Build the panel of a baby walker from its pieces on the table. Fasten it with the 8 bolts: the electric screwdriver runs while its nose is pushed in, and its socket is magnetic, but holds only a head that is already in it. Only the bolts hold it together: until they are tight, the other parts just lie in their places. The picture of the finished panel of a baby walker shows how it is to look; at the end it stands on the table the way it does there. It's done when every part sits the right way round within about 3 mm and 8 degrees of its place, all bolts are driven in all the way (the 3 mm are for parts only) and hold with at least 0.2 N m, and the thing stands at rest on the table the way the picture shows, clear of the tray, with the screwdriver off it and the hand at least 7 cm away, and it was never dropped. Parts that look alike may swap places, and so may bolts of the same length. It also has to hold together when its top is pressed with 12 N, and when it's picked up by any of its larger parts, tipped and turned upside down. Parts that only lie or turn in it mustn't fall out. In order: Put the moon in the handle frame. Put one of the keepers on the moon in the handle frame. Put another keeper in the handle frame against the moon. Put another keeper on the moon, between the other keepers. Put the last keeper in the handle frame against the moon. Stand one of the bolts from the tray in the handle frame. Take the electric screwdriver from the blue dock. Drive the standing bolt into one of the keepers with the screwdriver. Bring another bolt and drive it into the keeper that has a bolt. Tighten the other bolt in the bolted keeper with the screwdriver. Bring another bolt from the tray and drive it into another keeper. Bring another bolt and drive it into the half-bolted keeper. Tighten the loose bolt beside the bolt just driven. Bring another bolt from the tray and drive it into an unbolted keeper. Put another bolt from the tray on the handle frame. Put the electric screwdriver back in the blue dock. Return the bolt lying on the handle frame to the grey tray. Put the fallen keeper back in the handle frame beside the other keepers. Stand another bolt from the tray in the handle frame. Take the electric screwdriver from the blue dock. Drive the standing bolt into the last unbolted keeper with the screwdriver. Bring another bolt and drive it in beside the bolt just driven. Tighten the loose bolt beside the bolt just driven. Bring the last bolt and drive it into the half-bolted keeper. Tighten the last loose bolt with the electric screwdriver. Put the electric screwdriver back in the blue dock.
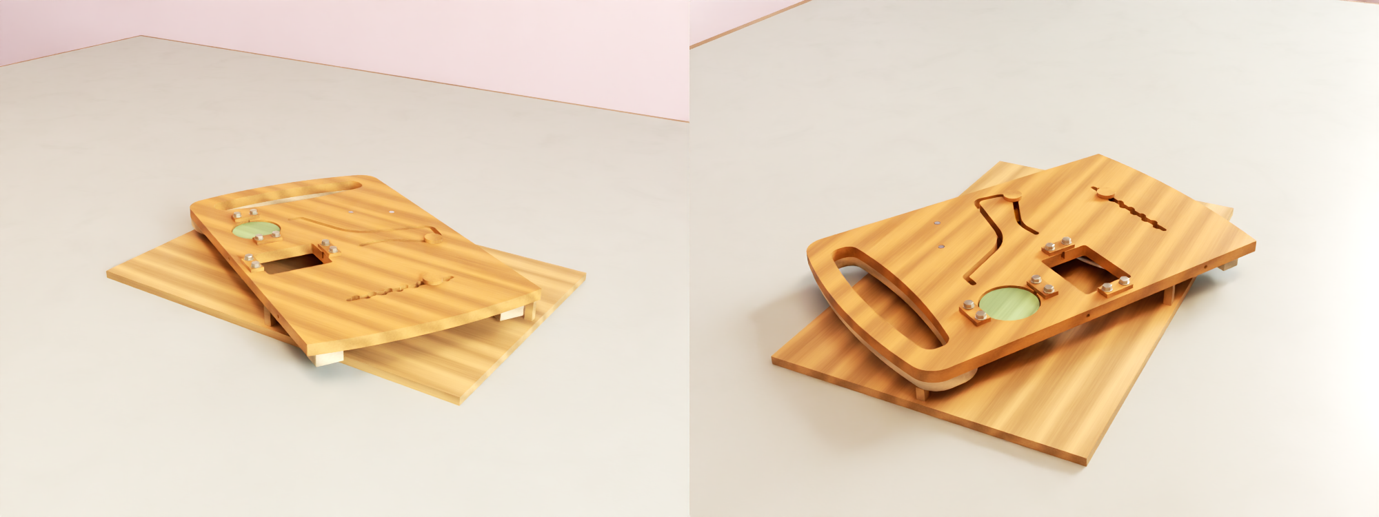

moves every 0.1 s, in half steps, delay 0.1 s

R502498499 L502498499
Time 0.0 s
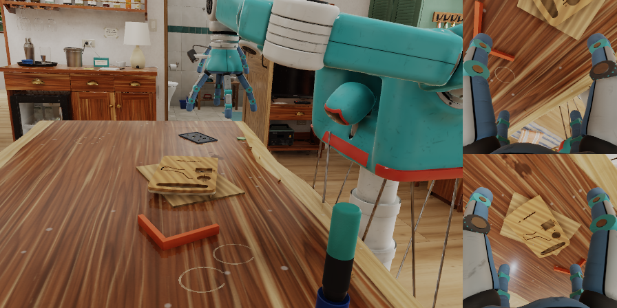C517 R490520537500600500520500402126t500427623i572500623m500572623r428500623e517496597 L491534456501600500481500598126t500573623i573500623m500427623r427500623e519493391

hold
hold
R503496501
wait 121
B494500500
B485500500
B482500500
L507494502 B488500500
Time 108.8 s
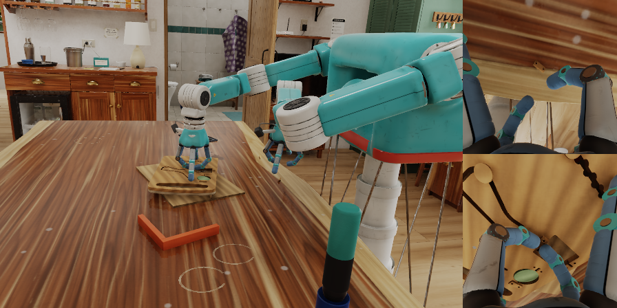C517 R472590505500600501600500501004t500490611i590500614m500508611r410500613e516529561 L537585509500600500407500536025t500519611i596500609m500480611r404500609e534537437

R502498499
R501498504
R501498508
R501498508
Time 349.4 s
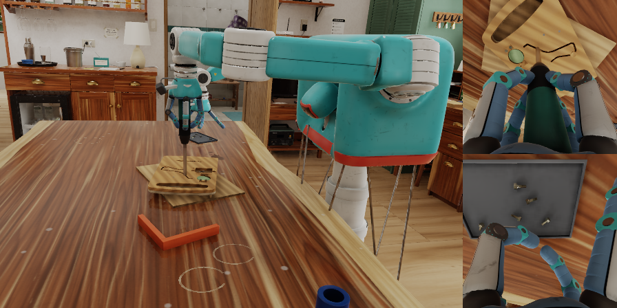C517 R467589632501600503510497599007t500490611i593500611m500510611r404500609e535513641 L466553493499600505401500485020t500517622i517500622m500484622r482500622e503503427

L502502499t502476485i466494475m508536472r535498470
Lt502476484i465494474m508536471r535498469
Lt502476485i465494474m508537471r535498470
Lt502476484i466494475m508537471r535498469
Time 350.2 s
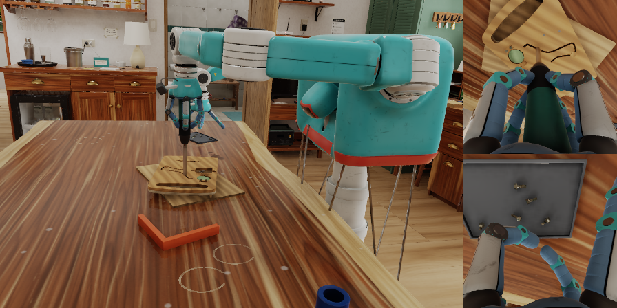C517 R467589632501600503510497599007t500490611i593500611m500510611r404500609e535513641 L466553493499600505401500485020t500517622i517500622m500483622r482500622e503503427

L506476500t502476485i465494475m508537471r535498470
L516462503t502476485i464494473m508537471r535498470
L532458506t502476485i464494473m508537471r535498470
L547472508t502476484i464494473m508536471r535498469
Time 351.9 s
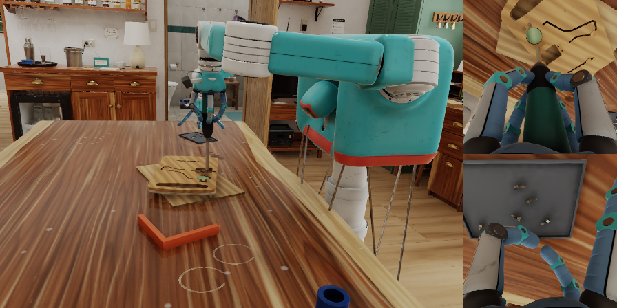C517 R467589632501600503510497599007t500490611i593500611m500510611r404500609e535513641 L482549495499600505401500486020t500517622i517500622m500483622r482500622e503500423

L502494499t502476485i464494473m508537471r535498470
Lt502476484i464494472m508537471r535498469
Lt502476484i464494473m508537471r535498469
Lt502476484i465494473m508537471r535498469
Lt502476484i465494473m508537471r535498469
Lt502476484i465494473m508537471r535498469
Lt502476484i465494473m508537471r535498469
Lt502476484i465494473m508537471r535498469
Lt502476484i465494473m508537471r535498469
Lt502476484i465494473m508537471r535498469
Lt502476484i465494473m508537471r535498469
Lt502476484i465494473m508537471r535498469
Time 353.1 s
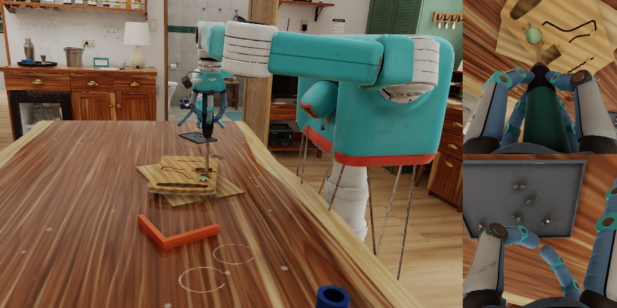C517 R467589632501600503510497599007t500490611i593500611m500510611r404500609e535513641 L482549495499600505401500486020t500517622i517500622m500483622r482500622e503500424

Lt502476484i465494473m508537471r535498469
Lt502476484i465494473m508537471r535498469
Lt502476484i465494473m508537471r535498469
Lt502476484i465494473m508537471r535498469
Lt502476484i465494473m508537471r535498469
Lt502476484i465494473m508537471r535498469
Lt502476484i465494473m508537471r535498469
Lt502476484i465494473m508537471r535498469
Lt502476484i465494473m508537471r535498469
Lt502476484i465494473m508537471r535498469
Lt502476484i465494473m508537471r535498469
Lt502476484i465494473m508537471r535498469
Lt502476484i465494473m508537471r535498469
Lt502476484i465494473m508537471r535498469
Lt502476484i465494473m508537471r535498469
L502496499t502476484i465494473m508537471r535498469
L502500499t502476484i465494473m508537471r535498469
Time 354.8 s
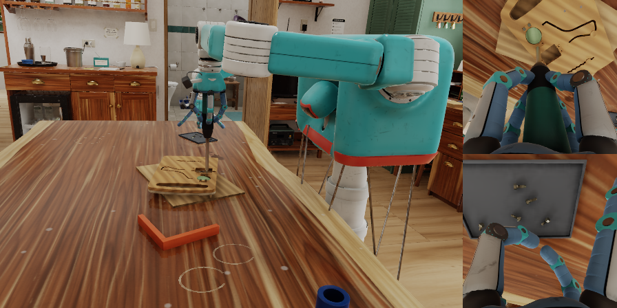C517 R467589632501600503510497599007t500490611i593500611m500510611r404500609e535513641 L482549495499600505401500486020t500517622i517500622m500483622r482500622e503500423

L502502499t502476484i465494473m508537471r535498469
Lt502476484i465494474m508536471r535498469
L500500500t502476484i465494474m508536471r535498469
Lt502476485i465494474m508537471r535498470
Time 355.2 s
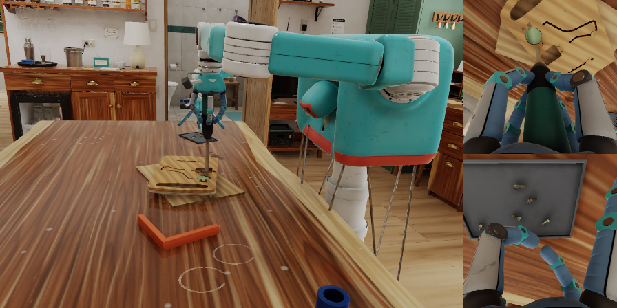C517 R467589632501600503510497599007t500490611i593500611m500510611r404500609e535513641 L482550495499600505401500486020t500517622i517500622m500483622r482500622e503501423

Lt502476485i465494475m508537471r535498470
L503500501t502476484i465494474m508536471r535498469
Lt502476484i465494474m508536471r535498469
Lt502476485i465494475m508537471r535498470
Lt502476485i466494475m508537471r535498470
Lt502476484i465494474m508537471r535498469
Lt502476484i465494474m508536471r535498469
L502496499t502476484i465494474m508536471r535498469
L500490500t502476485i466494475m508537471r535498470
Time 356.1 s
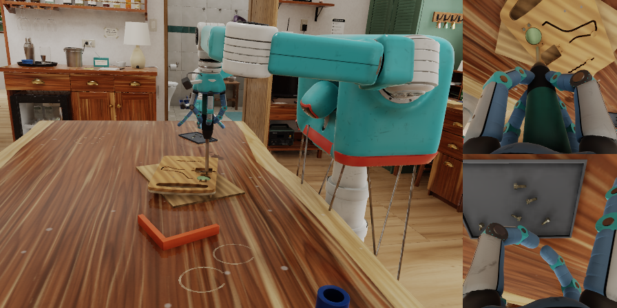C517 R467589632501600503510497599007t500490611i593500611m500510611r404500609e535513641 L482550495499600505401500486020t500517622i517500622m500483622r482500622e503501424

Lt502476484i464494473m508537470r535498469
L503492501t502476485i464494473m508537471r535498470
L504496501t502476484i464494473m508536471r535498469
L503500501t502476484i465494473m508536471r535498469
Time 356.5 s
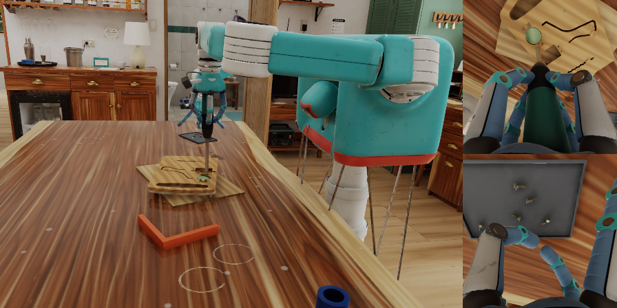C517 R467589632501600503510497599007t500490611i593500611m500510611r404500609e535513641 L482549495499600505401500486020t500517622i517500622m500483622r482500622e503501424

Lt502476485i465494474m508537471r535498470
L502500499t502476485i465494474m508537471r535498470
L502498499t502476485i465494474m508537471r535498470
Lt502476485i464494473m508537471r535498470
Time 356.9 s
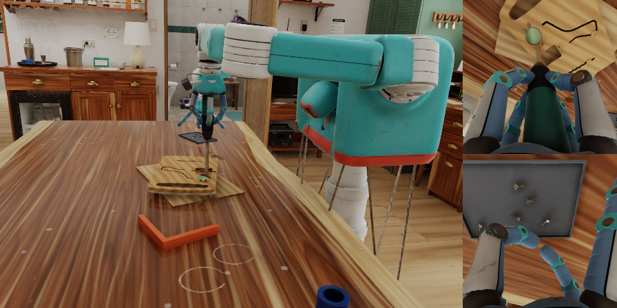C517 R467589632501600503510497599007t500490611i593500611m500510611r404500609e535513641 L482550495499600505401500486020t500517622i517500622m500483622r482500622e503501424

Lt502476485i464494473m508537471r535498470
Lt502476484i465494473m508537471r535498469
Lt502476485i465494474m508537471r535498470
Lt502476485i465494474m508537471r535498470
Lt502476484i464494473m508537471r535498469
Lt502476485i464494473m508537471r535498470
Lt502476485i465494474m508537471r535498470
L502496499t502476485i465494474m508537471r535498470
L502498499t502476484i465494473m508537471r535498469
L502498499t502476485i464494473m508537471r535498470
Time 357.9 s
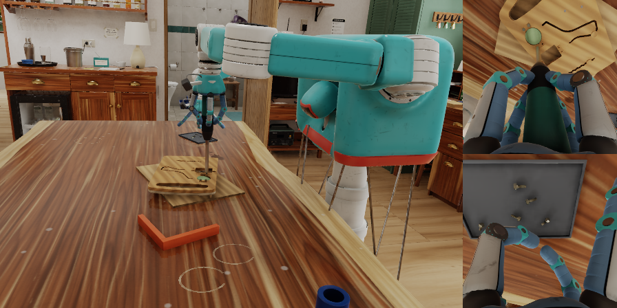C517 R467589632501600503510497599007t500490611i593500611m500510611r404500609e535513641 L482551495499600505401500486020t500517622i517500622m500483622r482500622e503501424

L502498499t502476484i464494473m508537471r535498469
L502498499t502476485i465494474m508537471r535498470
L501500497t502476484i465494474m508536471r535498469
L503500495t502476485i465494474m508536472r535498470
L502500493t502476485i465494474m508536472r535498470
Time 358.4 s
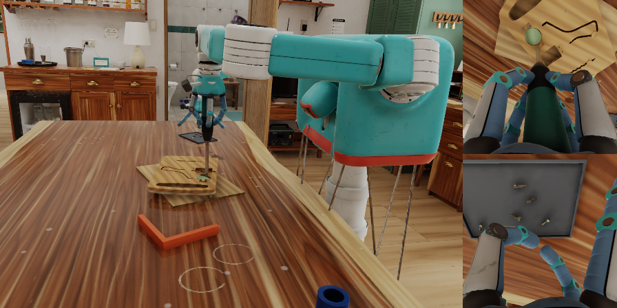C517 R467589632501600503510497599007t500490611i593500611m500510611r404500609e535513641 L482551495499600505401500486020t500517622i517500622m500483622r482500622e503502423

L503498495t502476485i464494473m508537471r535498470
Lt502476485i464494473m508537471r535498470
L503498501t502476485i464494473m508537471r535498470
L502498506t502476485i464494473m508537471r535498470
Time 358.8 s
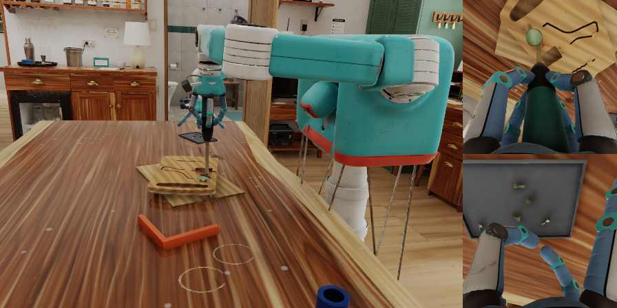C517 R467589632501600503510497599007t500490611i593500611m500510611r404500609e535513641 L482551494499600506401500486020t500517622i517500622m500484622r482500622e503502422

L501498508t502476485i465494474m508537471r535498470
L501498510t502476485i466494475m508536471r535498470
Lt502476484i466494475m508536471r535498469
Lt502476484i466494475m508536471r535498469
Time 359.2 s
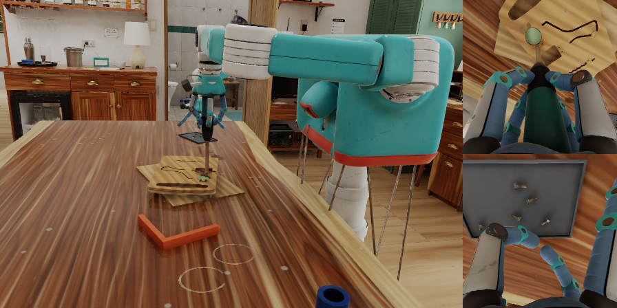C517 R467589632501600503510497599007t500490611i593500611m500510611r404500609e535513641 L482551496499600504401500486020t500517622i517500622m500483622r482500622e503501425

L502498499t502476485i466494476m508537471r535498470
L501496496t502476485i466494476m508537471r535498470
L501496496t502476485i465494475m508537471r535498470
Lt502476485i464494473m508536472r535498470
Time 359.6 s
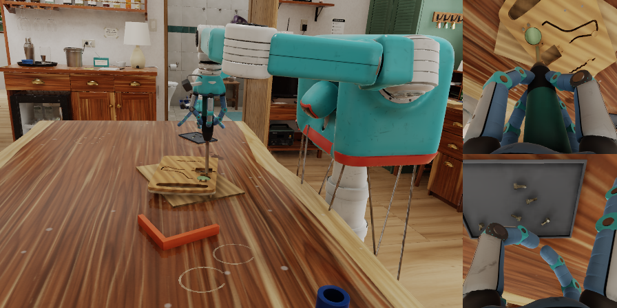C517 R467589632501600503510497599007t500490611i593500611m500510611r404500609e535513641 L482551496499600504401500486020t500517622i517500622m500483622r482500622e503501424

Lt502476484i464494473m508536471r535498469
Lt502476485i465494474m508537471r535498470
Lt502476485i465494475m508537471r535498470e501488497
L502498499t502476484i465494474m508537471r535498469
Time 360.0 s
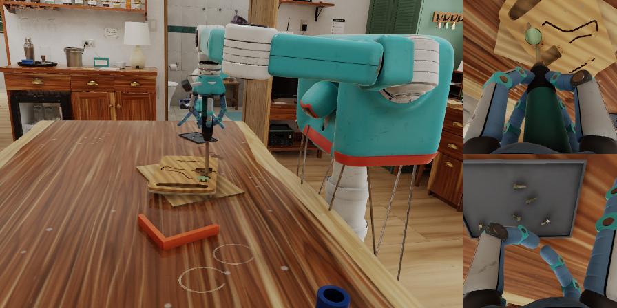C517 R467589632501600503510497599007t500490611i593500611m500510611r404500609e535513641 L482551495499600505401500485020t500517622i517500622m500483622r482500622e503502424

Lt502476484i465494473m508536471r535498469
L502506499t502476485i465494474m508536472r535498470
L502510499t502476485i465494474m508537471r535498470
L502508499t502476485i465494475m508537471r535498470
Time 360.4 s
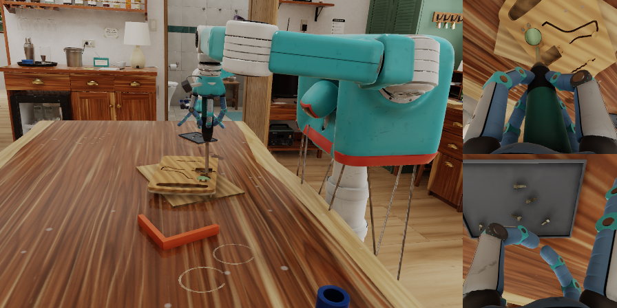C517 R467589632501600503510497599007t500490611i593500611m500510611r404500609e535513641 L482552495499600505401500485020t500517622i517500622m500483622r482500622e503500423

Lt502476485i466494475m508536472r535498470
Lt502476485i466494475m508536472r535498470
Lt502476484i465494474m508536471r535498469
Lt502476485i465494474m508537471r535498470
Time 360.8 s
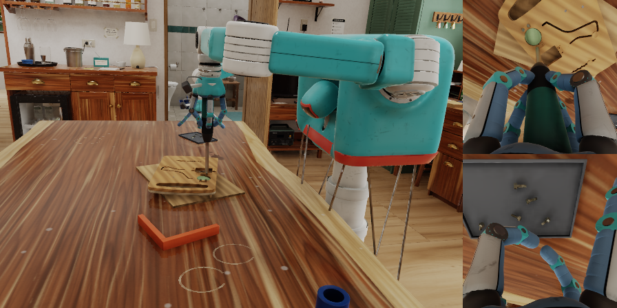C517 R467589632501600503510497599007t500490611i593500611m500510611r404500609e535513641 L482552495499600505401500485020t500517622i517500622m500483622r482500622e503501423

Lt502476485i465494475m508537471r535498470
Lt502476485i466494475m508536472r535498470
Lt502476485i465494475m508536472r535498470
Lt502476484i465494474m508536471r535498469
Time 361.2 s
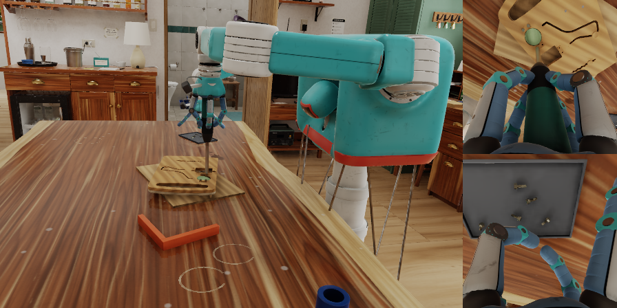C517 R467589632501600503510497599007t500490611i593500611m500510611r404500609e535513641 L482552495499600505401500485020t500517622i517500622m500483622r482500622e503501423

Lt502476485i465494475m508537471r535498470
Lt502476485i466494475m508537471r535498470
Lt502476485i465494475m508536472r535498470
Lt502476485i465494474m508536472r535498470
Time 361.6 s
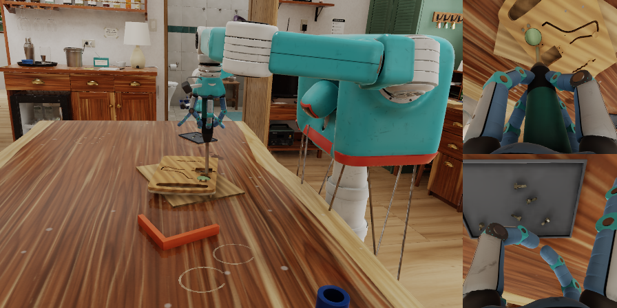C517 R467589632501600503510497599007t500490611i593500611m500510611r404500609e535513641 L482552495499600505401500485020t500517622i517500622m500483622r482500622e503501423

Lt502476484i465494474m508537471r535498469
Lt502476485i465494475m508537471r535498470
Lt502476485i465494475m508536472r535498470
Lt502476485i465494475m508536472r535498470
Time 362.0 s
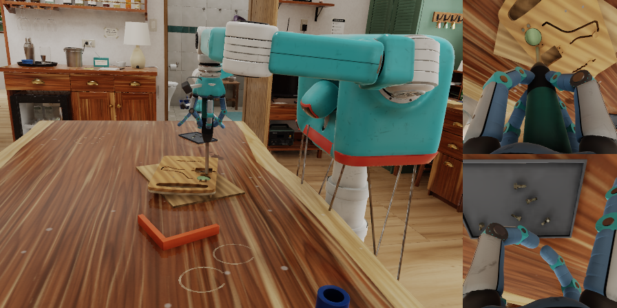C517 R467589632501600503510497599007t500490611i593500611m500510611r404500609e535513641 L482552495499600505401500485020t500517622i517500622m500483622r482500622e503501423

Lt502476484i465494474m508537471r535498469
L502500499t502476485i465494475m508537471r535498470
L503494501500496500500t502476484i465494474m508536471r535498469
L502492499500494500500t502476485i465494474m508536472r535498470
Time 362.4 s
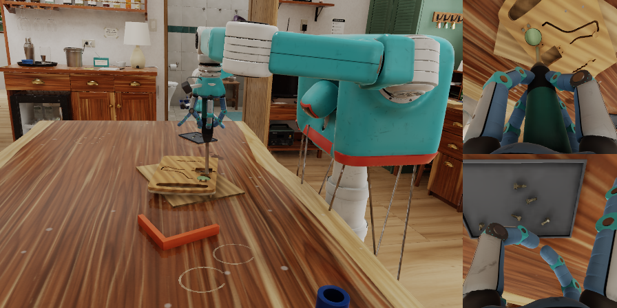C517 R467589632501600503510497599007t500490611i593500611m500510611r404500609e535513641 L482552495499600505401500484020t500517622i517500622m500483622r482500622e503500423

L502492499500494500500t502476485i465494474m508537471r535498470
L502488499t502476485i464494473m508537471r535498470
L503486501t502476485i464494473m508537471r535498470
Lt502476485i464494473m508537471r535498470
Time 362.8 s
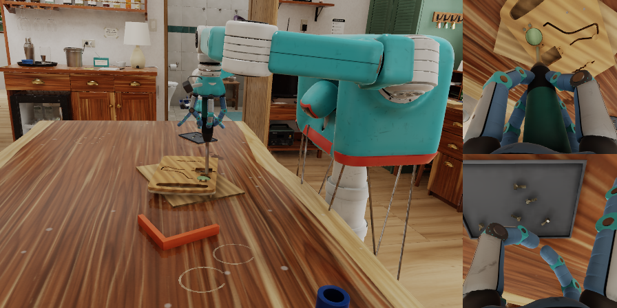C517 R467589632501600503510497599007t500490611i593500611m500510611r404500609e535513641 L482551495499600505402500482020t500517622i517500622m500484622r482500622e503500423

L501490502t502476485i465494474m508537471r535498470
L500492500t502476485i465494474m508537471r535498470
L502492499t502476484i465494473m508537471r535498469
L502492499t502476484i464494473m508537471r535498469
